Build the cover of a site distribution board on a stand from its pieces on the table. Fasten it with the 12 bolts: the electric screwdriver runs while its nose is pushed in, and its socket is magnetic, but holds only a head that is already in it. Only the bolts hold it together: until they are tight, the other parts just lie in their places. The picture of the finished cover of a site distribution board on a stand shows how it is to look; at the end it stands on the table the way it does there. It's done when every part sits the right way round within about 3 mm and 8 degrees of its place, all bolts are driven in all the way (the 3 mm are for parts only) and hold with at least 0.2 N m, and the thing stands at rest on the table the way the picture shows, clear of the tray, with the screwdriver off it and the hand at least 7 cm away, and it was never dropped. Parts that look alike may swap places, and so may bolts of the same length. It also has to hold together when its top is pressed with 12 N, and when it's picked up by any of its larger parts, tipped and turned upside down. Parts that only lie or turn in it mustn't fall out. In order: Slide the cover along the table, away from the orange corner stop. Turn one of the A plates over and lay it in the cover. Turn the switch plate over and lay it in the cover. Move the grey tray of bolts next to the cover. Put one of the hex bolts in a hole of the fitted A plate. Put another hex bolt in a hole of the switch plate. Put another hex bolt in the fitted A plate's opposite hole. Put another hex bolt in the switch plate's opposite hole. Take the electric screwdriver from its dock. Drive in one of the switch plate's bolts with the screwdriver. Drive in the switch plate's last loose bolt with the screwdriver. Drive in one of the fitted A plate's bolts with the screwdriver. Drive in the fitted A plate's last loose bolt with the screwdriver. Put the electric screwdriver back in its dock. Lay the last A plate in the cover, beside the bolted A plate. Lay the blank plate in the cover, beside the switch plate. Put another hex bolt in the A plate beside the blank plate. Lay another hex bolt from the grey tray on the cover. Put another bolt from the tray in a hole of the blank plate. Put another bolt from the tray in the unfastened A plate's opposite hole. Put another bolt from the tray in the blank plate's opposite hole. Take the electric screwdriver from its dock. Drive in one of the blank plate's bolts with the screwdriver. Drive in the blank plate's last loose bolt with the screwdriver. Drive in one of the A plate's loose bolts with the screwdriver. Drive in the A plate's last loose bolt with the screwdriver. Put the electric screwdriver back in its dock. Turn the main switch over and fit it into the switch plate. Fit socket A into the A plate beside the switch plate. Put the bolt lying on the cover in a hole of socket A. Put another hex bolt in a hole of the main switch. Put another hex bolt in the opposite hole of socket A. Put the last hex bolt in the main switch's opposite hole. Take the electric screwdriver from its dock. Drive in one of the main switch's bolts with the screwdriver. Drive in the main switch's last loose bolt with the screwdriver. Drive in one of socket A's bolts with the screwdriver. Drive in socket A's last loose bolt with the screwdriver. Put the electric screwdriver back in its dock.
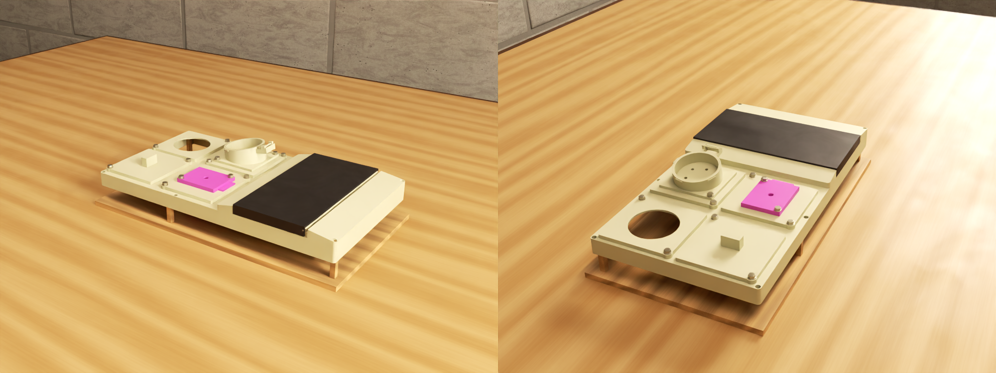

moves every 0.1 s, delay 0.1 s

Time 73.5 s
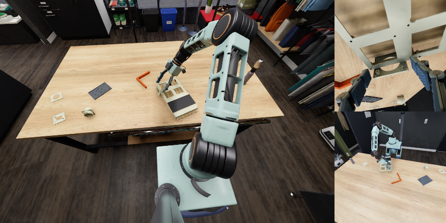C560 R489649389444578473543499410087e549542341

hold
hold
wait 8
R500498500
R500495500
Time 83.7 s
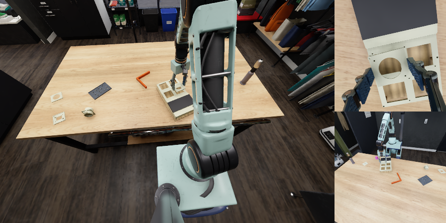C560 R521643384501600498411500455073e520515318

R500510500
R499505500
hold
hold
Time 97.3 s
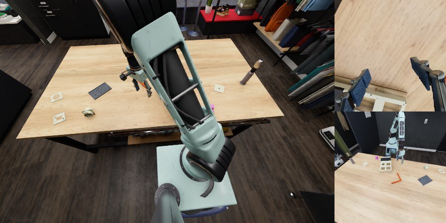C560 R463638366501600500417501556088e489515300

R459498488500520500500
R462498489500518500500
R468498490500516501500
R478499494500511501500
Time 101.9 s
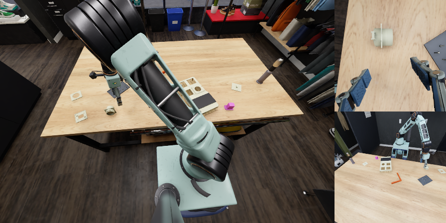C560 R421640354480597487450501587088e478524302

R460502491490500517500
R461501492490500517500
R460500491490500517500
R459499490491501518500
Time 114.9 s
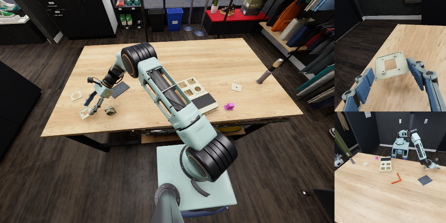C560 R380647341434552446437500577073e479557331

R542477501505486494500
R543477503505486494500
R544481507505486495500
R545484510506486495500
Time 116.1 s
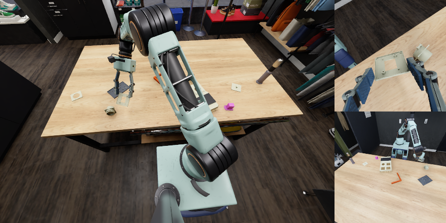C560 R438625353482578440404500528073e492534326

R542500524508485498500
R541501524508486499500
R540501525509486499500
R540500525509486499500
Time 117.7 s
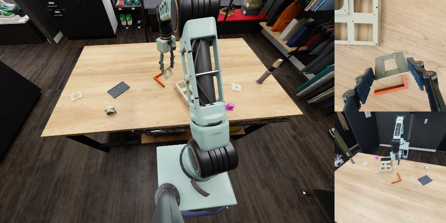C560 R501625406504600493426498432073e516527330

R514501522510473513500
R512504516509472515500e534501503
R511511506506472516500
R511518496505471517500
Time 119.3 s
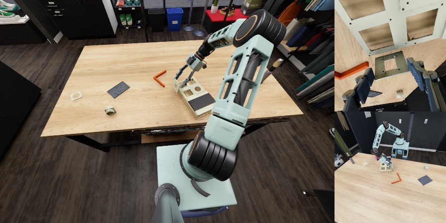C560 R522641392444578473543500409073e565541335

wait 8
R501503500
R503508501499500499500
R505511502
R505513502
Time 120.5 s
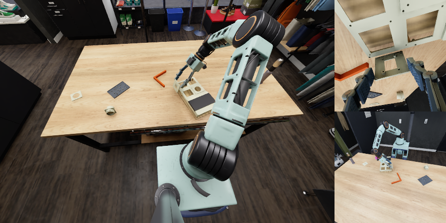C560 R523643392444578473542499409073e564542336

R504512501
R502509501
R501505500
hold
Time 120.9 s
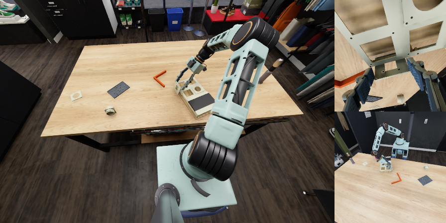C560 R524648393444578472543498410073e565546338

R500500500
hold
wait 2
R500502500
R500503500
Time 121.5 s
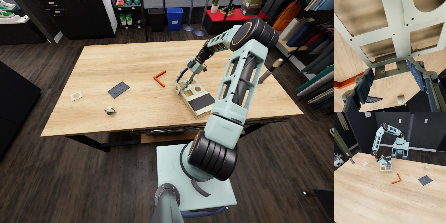C560 R524648393445579472542498409073e565546338

R500503500
R500502500
R500502500
R500503500
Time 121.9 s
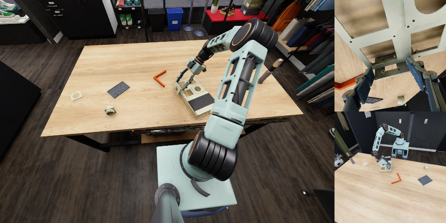C560 R524649393444578472542498409073e565547338

R500500500
hold
hold
hold
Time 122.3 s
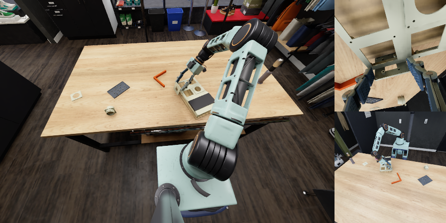C560 R524649393444578472542498409073e565547338

hold
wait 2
R500500500500500500515
hold
hold
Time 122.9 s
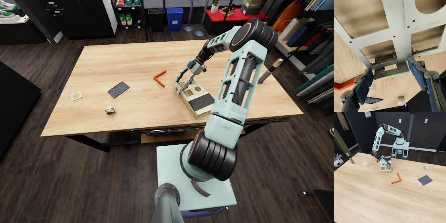C560 R524649393444578472542498409076e565547338

hold
hold
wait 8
R500499500
R500497500
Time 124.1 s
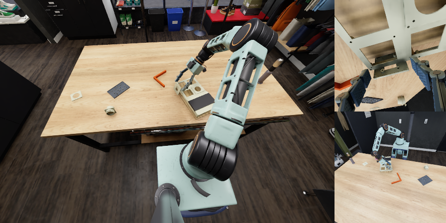C560 R524649393444578472542498409088e565547338

R500492500500500499500
R499486500501500498500
R498482500502500495500
R497483499505500490500
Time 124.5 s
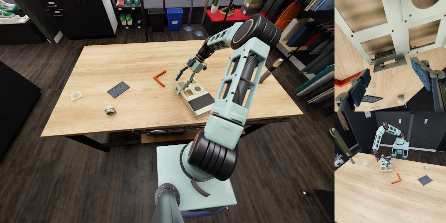C560 R524645392446580473542498409088e565544337

R495484497508500483500
R493482496510500478500
R492482496512500474500
R492485496512499472500
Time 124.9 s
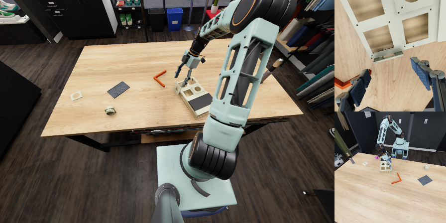C560 R522638391470594485541499409088e554528329

R492489496512499473500
R493494497513500473500
R492497496513500472500
R491499496513500472500
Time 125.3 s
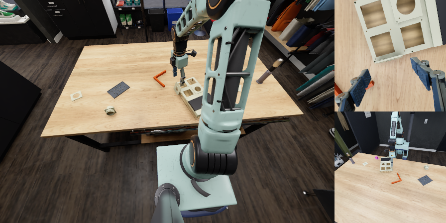C560 R519634390510599504541499409088e533514319

R491499496512500472503
R492499496513500472500
R492502497513500472500
R492507497513499472496
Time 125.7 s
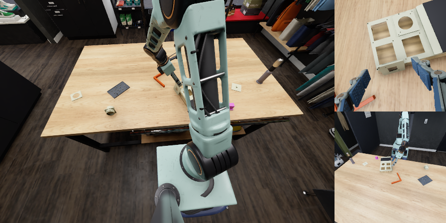C560 R516634388548585522541500409091e511514314

R492512497513499472500
R491521496512500473500
R491529497512500475500
R493534497511499477500
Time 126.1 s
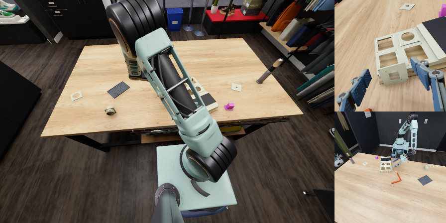C560 R512640387576555535542501409087e486528315

R496532498508499482500
R501528500506500488500
R504521501503500493500
R504512501
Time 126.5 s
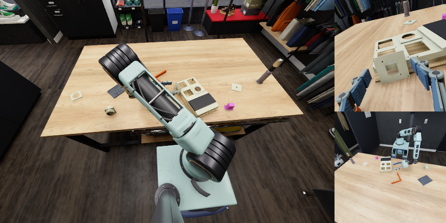C560 R511653386586531541542501409087e468553318

R502505501
R501502501
hold
hold
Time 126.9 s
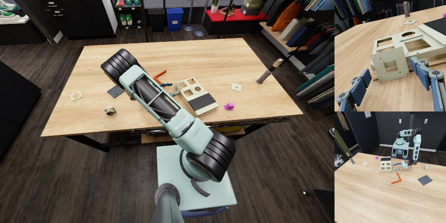C560 R512655387586529541543501410087e467558319

hold
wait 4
R502501500
R504502501500500500503
R506502503500499500503
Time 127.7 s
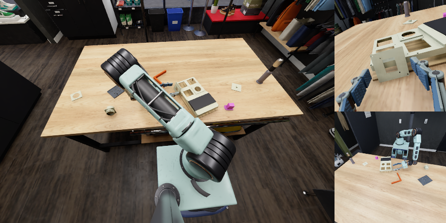C560 R513656387586530541543500410087e467558319

R506502503500499500494
R506502502
R505502502500500500496
R504501501
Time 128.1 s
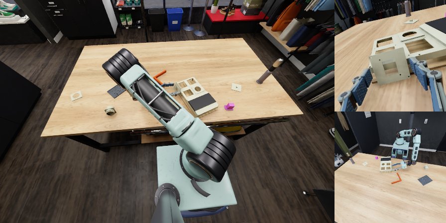C560 R515657388586530542544500410083e468558320

R503501501
hold
hold
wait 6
R500500500500500500489
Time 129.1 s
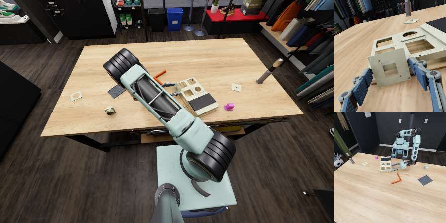C560 R516657389586530542544501410081e468558321

hold
hold
hold
hold
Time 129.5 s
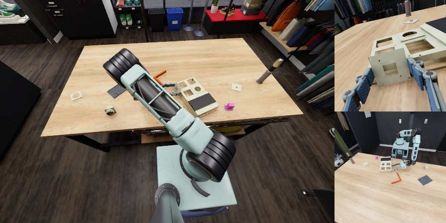C560 R516657389586530542544500410073e468558321

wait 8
R500498500
R498496499
R496491498500501500500
R494486497499502501500
R497480497498506504500
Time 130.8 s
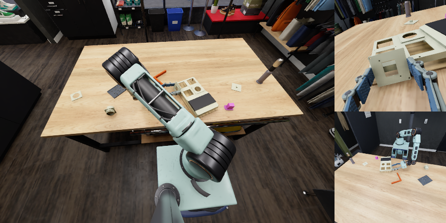C560 R515655388586530541543501410073e468557320

R502476496497511508500
R508476495496517513500
R513477494496521517500
R515482494497523519500
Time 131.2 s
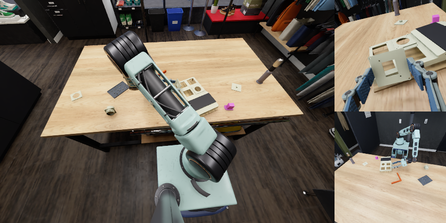C560 R515647386587539530533501405073e476545321

R515489494498524520500
R515495494500524519500
R514499494502524519500
R514501495504524519500
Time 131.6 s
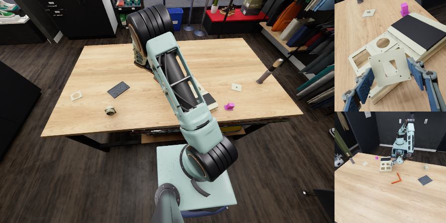C560 R521640384577563500498502400073e493534326

R514501495506524519500
R514501495508524519500
R514501495510524518500
R514501496512524517500
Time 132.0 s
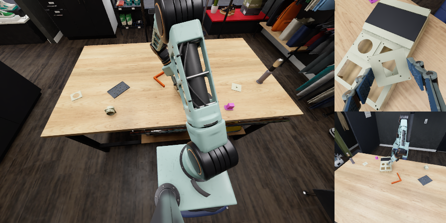C560 R527641381549585480458503409073e509527328

R514501496513524515500
R514502496514524514500
R514502496515524513500
R513503496515522511500
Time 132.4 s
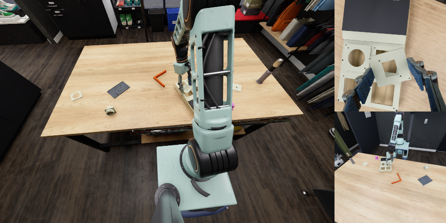C560 R532641380524596484431505428073e522518322

R511504497513519508500
R508507498509514505500
R504511499505507503500
R502513500502503501500
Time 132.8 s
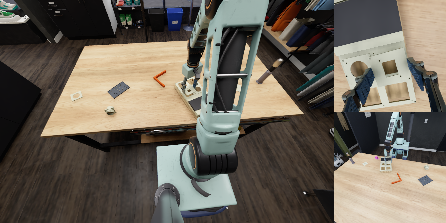C560 R538643379506600501410505456073e529512315

R501510500
R500505500
hold
hold
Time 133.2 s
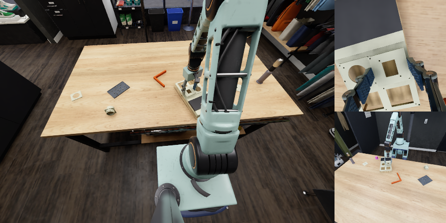C560 R538647378505600502409505459073e530513317

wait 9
R500502500
R500503500500500501500
R500504500
R500505500
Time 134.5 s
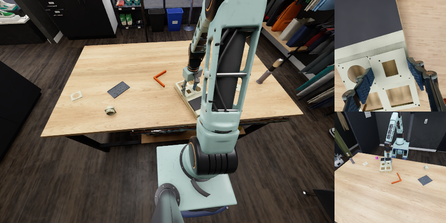C560 R538648378504600502409505459073e530513317

R500504500
R501503500
R501502500
R500503500
